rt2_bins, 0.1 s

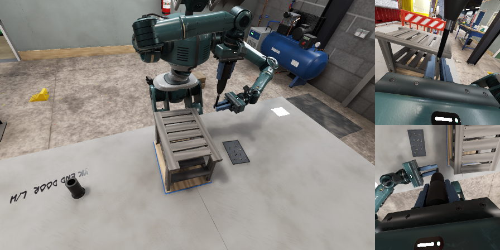R 383 9 393, 0 -1 -100, 0 -100 1, 37. L 385 19 228, 0 -99 -11, -100 0 0, 12. Base. Camera 914 -435 735, -63 36 -69, 41 90 10

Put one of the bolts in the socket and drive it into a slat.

0 128 128 130 128 128 128 254 128 129 128 128 128 128 227 128 128 128
